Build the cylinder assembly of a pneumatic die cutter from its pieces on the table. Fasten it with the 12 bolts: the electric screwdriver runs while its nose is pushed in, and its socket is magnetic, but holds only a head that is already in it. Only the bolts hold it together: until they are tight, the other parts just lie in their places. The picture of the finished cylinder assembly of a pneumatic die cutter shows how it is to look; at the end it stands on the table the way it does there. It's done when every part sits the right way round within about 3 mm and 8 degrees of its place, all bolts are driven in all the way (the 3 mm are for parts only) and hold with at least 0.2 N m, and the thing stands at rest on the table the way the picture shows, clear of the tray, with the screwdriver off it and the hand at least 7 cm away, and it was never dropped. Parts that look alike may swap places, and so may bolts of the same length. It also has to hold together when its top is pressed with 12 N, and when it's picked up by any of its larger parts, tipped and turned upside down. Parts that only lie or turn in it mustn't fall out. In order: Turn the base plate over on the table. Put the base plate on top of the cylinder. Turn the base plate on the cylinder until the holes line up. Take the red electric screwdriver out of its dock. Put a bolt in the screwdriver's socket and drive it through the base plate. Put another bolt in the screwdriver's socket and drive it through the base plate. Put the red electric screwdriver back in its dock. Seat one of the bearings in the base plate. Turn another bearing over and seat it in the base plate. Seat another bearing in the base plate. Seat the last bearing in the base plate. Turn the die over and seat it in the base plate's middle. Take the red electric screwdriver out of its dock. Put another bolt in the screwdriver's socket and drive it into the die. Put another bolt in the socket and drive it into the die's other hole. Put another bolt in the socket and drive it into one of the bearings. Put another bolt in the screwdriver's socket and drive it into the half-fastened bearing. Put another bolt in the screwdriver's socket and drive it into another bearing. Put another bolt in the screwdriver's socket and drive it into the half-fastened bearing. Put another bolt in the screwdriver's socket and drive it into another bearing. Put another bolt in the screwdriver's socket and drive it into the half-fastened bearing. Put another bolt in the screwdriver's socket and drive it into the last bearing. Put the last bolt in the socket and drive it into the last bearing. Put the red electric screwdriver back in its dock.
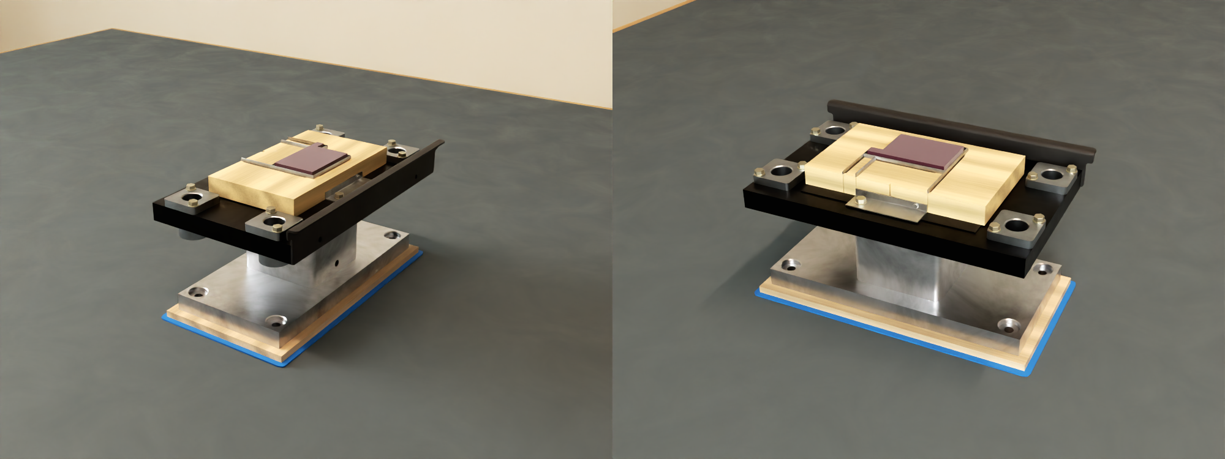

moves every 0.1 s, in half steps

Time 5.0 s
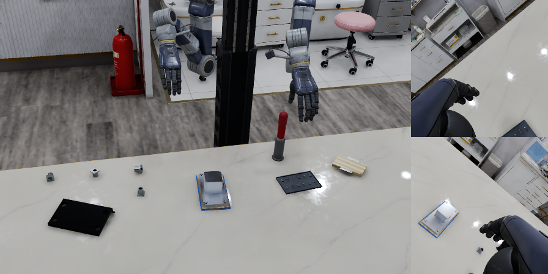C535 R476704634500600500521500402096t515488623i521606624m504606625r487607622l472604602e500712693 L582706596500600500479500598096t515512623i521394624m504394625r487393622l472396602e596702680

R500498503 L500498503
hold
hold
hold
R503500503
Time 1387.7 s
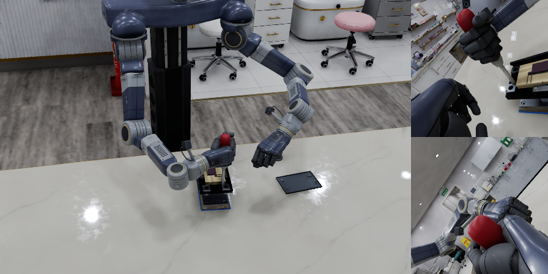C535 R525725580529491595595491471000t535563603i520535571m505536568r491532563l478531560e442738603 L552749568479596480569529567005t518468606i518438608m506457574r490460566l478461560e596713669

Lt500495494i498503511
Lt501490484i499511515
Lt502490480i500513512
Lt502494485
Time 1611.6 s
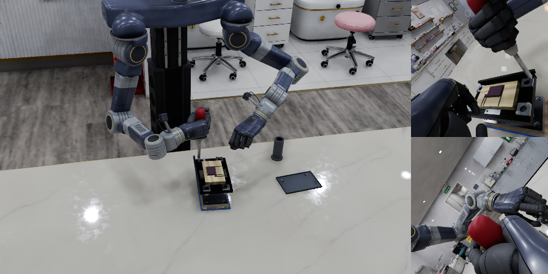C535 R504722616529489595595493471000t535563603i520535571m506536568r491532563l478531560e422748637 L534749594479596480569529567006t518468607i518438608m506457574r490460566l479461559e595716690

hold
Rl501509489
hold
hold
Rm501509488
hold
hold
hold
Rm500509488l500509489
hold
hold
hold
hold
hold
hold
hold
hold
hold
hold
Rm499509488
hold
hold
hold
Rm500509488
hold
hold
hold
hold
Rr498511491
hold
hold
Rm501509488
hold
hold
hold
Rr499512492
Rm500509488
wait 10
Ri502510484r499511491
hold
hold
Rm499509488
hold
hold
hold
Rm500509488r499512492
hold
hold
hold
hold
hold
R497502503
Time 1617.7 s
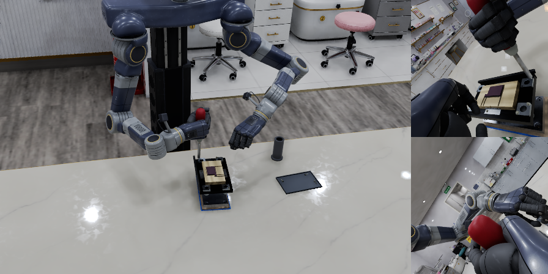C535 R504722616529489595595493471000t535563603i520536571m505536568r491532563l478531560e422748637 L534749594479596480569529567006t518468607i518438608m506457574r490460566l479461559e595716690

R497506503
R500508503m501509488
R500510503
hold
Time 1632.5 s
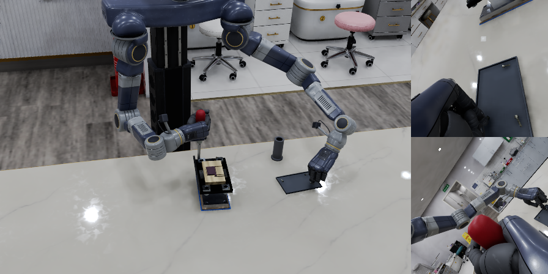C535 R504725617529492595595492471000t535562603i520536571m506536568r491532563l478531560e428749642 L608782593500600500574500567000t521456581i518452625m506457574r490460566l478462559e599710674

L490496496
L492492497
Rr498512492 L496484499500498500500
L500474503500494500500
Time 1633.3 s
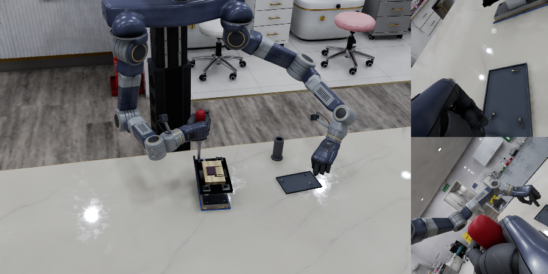C535 R504725617529492595595492471000t535562603i520536571m506536568r491532563l478531560e428749642 L611774596500600500562500579000t521456581i518452625m506457574r490460566l478462559e600708683

L525484526499468501500
L516488518500480500500
L506492508500490500500
hold
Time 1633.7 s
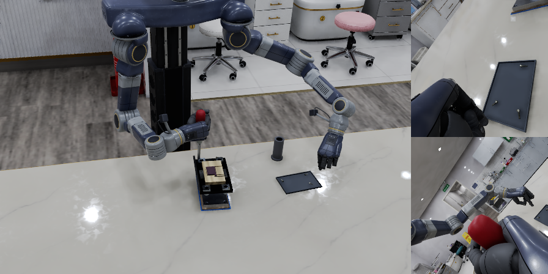C535 R504725617529492595595492471000t535562603i520536571m506536568r491532563l478531560e428749641 L615772600500600500547500588000t521456581i518452625m506457574r490460566l478462559e600708691

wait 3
Rl499510488
Lt500500503i499495501
Rr499511491 Lt499504522i497479504
Lt496524540i497463504
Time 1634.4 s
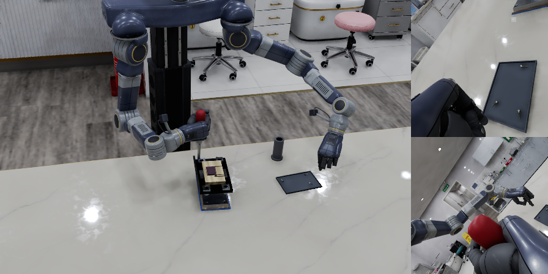C535 R504725617529492595595492471000t535562603i520536571m506536568r491532563l478531560e428749642 L615772600500600499547501588000t520456587i517448626m506457574r490460566l478462559e600708691

Lt495548538i498453500l501500500
Lt496551520i500460496l501499500
Lt499531503
Lt499514497i500489497
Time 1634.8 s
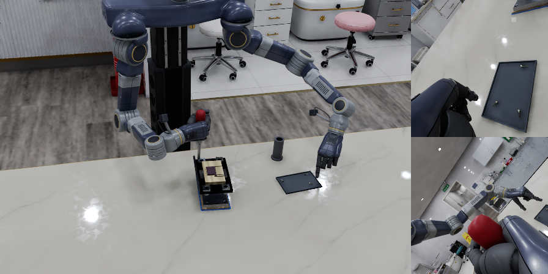C535 R504725617529492595595492471000t535562603i520536571m506536568r491532563l478531560e428749642 L615772600500600499547501588064t516507624i515399625m506456574r490460566l478461559e600708691

hold
hold
hold
Lt500501500
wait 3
Rr498512492
hold
Rm499509488
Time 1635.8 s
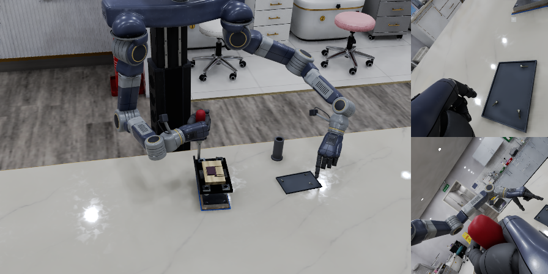C535 R504725617529492595595492471000t535562603i520536571m505536568r491532563l478531560e428749642 L615772600500600499547501588072t515513623i515394624m506456574r490460566l478461559e600708691

hold
Rl500510488
hold
hold
hold
hold
hold
hold
Rm500509488
Ri503510485
hold
hold
hold
hold
Rr499511491l500510489
hold
Ri502510484
Rl501509489
hold
Ri501510484l500509489
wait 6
Ri503509484
hold
hold
hold
hold
hold
Lt500497501i500501500
Rr498512492 L494502497500502500500t500485502i500509502
L487506490500508500500t500484500i500514502
L476514479499514501500t500487497i500516496
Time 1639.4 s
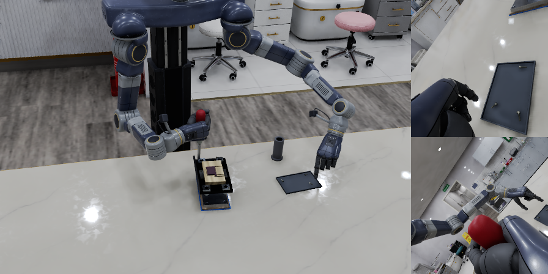C535 R504725617529492595595492471000t535563603i520536571m505536568r491532563l478531560e428749642 L613773599499600499551501586052t515498624i515406626m506456574r490460566l478461559e600708690

L468522470496520501500t500491492i500512492
L468528470496520501500t501489485i501512483
L473528476499516501500t501490486i501511487
L482522484499510501500t501489490i501510491
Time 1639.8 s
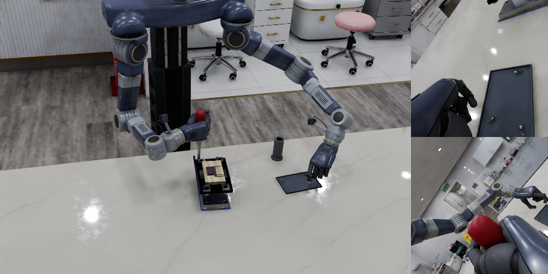C535 R504725617529492595595492471000t535563603i520536571m505536568r491533563l478531560e428749642 L607779593497600497561504579030t516485609i516423609m506456574r490460566l478461559e599711682

L490516493t501488496i501510498
L499508499t501489499i501511500
Ri502509483r499511491 Lt501491499i501512500e503494497
L497500500i502511500
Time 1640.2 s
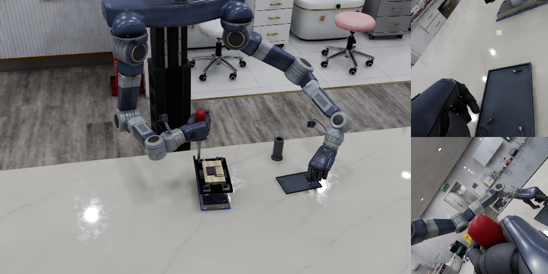C535 R504725617529492595595492471000t535563603i520536571m505536568r491532563l478531560e428749642 L607781592497600497562504578010t517472606i518437608m506457574r490460566l478461559e598712680

Lt501497500i501506500
Rm500509488 Lt500495500i500503500
Lt500496499
Lt500499500i500499499
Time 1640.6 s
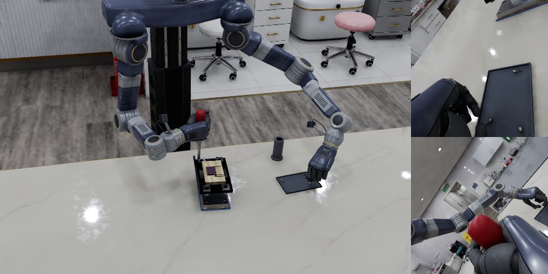C535 R504725617529492595595492471000t535563603i520536571m506536568r491532563l478531560e428749642 L607781592497600497562504578003t517467606i518441608m506457574r490460566l478461559e598712680

Rl499509489 Lt499507501i499493500
Lt499512502i498487500
Lt499512501i498487500
hold
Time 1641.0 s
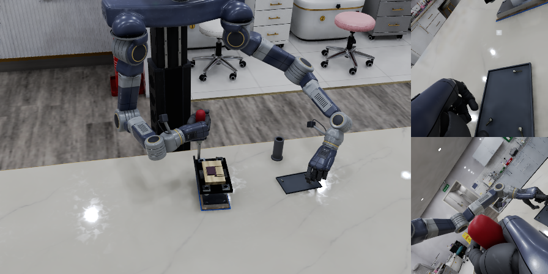C535 R504725617529492595595492471000t535563603i520536571m506536568r491532563l478531560e428749642 L607781592497600497562504578022t517479608i517428608m506457574r490460566l478461559e598712680

Rl500509489 Lt500503499
Rr499512492 Lt500501499
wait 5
Rr498511492
hold
hold
Lt500499500i500502500
Lt501491500i501510500
Lt501489500i502512500
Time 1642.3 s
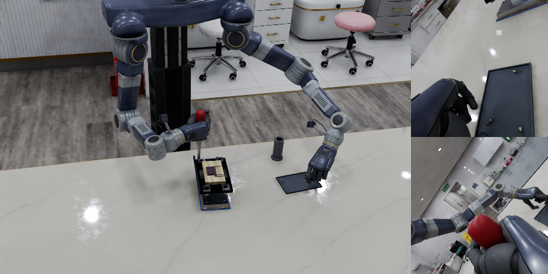C535 R504725617529492595595492471000t535563603i520536571m506536568r491532563l478531560e428749642 L607781592497600497562504578021t517478607i517429608m506457574r490460566l478461559e598712680

Rl501509488 Lt501489500i502512500
Li501505500
Ri502510484 Lt500496500i500504500
Lt500496500
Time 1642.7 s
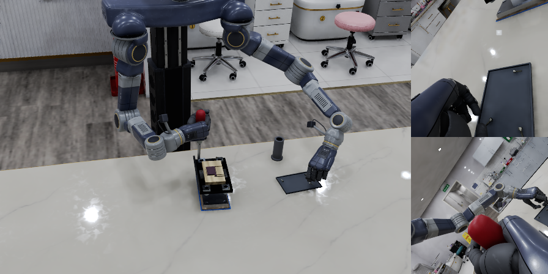C535 R504725617529492595595492471000t535563603i520536571m506536568r491532563l478531560e428749642 L607781592497600497562504578004t518467607i518440608m506457574r490460566l478461559e598712680

Lt500504498i501505498m500500499
Lt501497496i502509495m500500497r500500498l501500498
Rr499511491l500509489 Lt501490493i502514492m500500497r500500497
Lt501487494i502512493m500500497r500500497l501500497
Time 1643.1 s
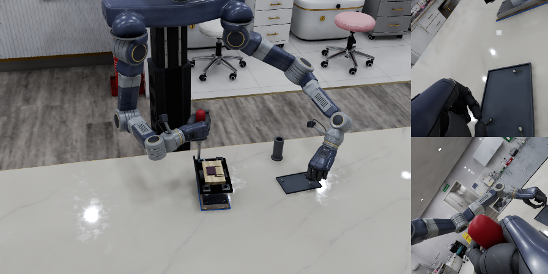C535 R504725617529492595595492471000t535563603i519536571m506536568r491532563l478531560e428749642 L607781592497600497562504578000t518463603i521450603m506457572r490460564l479461558e598712680

Lt499506503i498492504m500500499r500500499l501500500
Lt499502502m500500503r500500502l500500502
Lt499502502i498492504m500500504l500500502
Lt500499501m500500502l500500502
